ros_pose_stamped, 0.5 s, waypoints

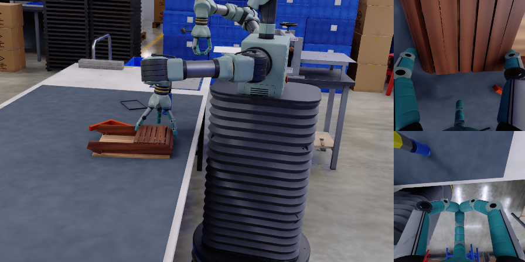R 371 -347 271, 0 0 -100, -42 -91 0, 1, tips 0 -9 134, 8 4 134, -7 5 133. L 421 159 41, 8 3 -100, 71 70 8, 142, tips 0 89 143, 76 -43 143, -77 -44 143. Base. Camera -126 1845 652, 21 -92 -33, -97 -24 5
right_pose: {position: {x: 0.3707, y: -0.3471, z: 0.2706}, orientation: {x: 0.977, y: -0.215, z: 0.001, w: 0.001}}
right_gripper: {position: 0.0014}
right_thumb: {thumb_x: 0.0000, thumb_y: -0.0090, thumb_z: 0.1337}
right_index: {index_x: 0.0081, index_y: 0.0038, index_z: 0.1335}
right_middle: {middle_x: -0.0068, middle_y: 0.0046, middle_z: 0.1326}
left_pose: {position: {x: 0.4213, y: 0.1595, z: 0.0406}, orientation: {x: 0.386, y: 0.921, z: 0.032, w: 0.032}}
left_gripper: {position: 0.1421}
left_thumb: {thumb_x: 0.0000, thumb_y: 0.0885, thumb_z: 0.1432}
left_index: {index_x: 0.0763, index_y: -0.0432, index_z: 0.1433}
left_middle: {middle_x: -0.0770, middle_y: -0.0442, middle_z: 0.1426}
base: {forward: 0.0000, left: 0.0000, turn_left: 0.000}

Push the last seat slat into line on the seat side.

right_pose: {position: {x: 0.3711, y: -0.3467, z: 0.2704}, orientation: {x: 0.977, y: -0.215, z: 0.001, w: 0.001}}
right_gripper: {position: 0.0000}
right_thumb: {thumb_x: 0.0000, thumb_y: 0.0009, thumb_z: 0.1266}
right_index: {index_x: -0.0049, index_y: -0.0033, index_z: 0.1235}
right_middle: {middle_x: 0.0039, middle_y: -0.0023, middle_z: 0.1240}
left_pose: {position: {x: 0.4238, y: 0.1596, z: 0.0388}, orientation: {x: 0.387, y: 0.921, z: 0.033, w: 0.040}}
left_thumb: {thumb_x: 0.0000, thumb_y: 0.0852, thumb_z: 0.1440}
left_index: {index_x: 0.0693, index_y: -0.0387, index_z: 0.1460}
left_middle: {middle_x: -0.0750, middle_y: -0.0432, middle_z: 0.1436}
base: {forward: -0.0001, left: 0.0001, turn_left: 0.000}
